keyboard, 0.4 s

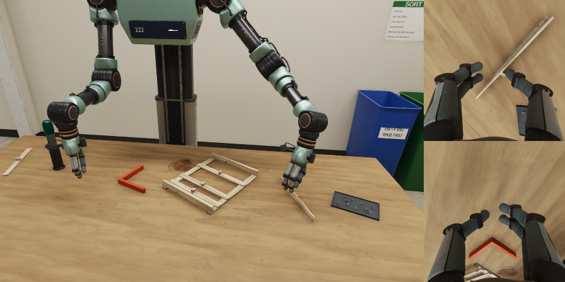R -483 535 851, 2 100 3, -31 -2 95, 16, tips 0 -17 145, 12 16 147, -12 16 147. L 292 547 794, -19 97 -17, 67 26 69, 40, tips 0 29 146, 12 -28 146, -12 -28 146. Base. Camera 605, 0 43 90, 100 -1 0

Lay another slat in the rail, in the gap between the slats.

L> d3 f4 s2 k1 e2
